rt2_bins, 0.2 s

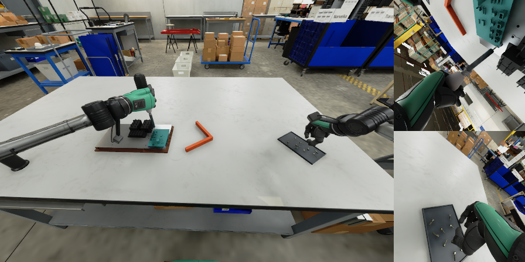R 577 -439 26, 1 -1 -100, 96 -29 2, 3, tips 17 34 106, 18 60 108, 7 43 74, -10 40 66, -21 39 59. L 682 224 169, 95 29 -12, -27 95 16, 0, tips 16 -62 116, 22 -47 118, 5 -32 116, -10 -38 75, -22 -36 73. Base. Head 2 29. Camera 202 3 430, 72 2 -69, 3 -100 -1

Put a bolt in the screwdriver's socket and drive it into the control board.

0 128 128 128 128 128 128 248 128 128 128 128 128 128 128 128 128 128 128 128 128 128 128 129 127 127 128 128 128 254 128 128 128 128 128 128 128 128 128 128 128 128 128 128 128 128 128 128 128 128
